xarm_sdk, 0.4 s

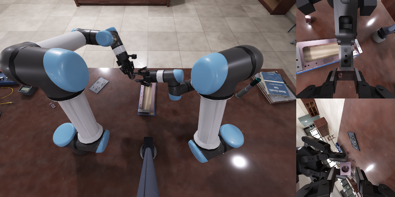R 446 76 192, 24 91 -35, -52 -18 -84, 38. L 467 118 193, -55 -41 -73, -82 39 41, 31. Camera -94 1 847, 50 0 -87, 1 -100 0
right.set_servo_cartesian([446.1, 75.8, 192.0, -112.5, 25.0, -24.9])
right.set_gripper_position(381)
left.set_servo_cartesian([467.2, 118.2, 192.6, 150.3, -33.4, -97.6])
left.set_gripper_position(311)

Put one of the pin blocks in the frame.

right.set_servo_cartesian([450.4, 91.1, 185.6, -112.4, 25.0, -25.1])
left.set_servo_cartesian([467.2, 118.4, 192.6, 150.3, -33.4, -97.6])
left.set_gripper_position(214)
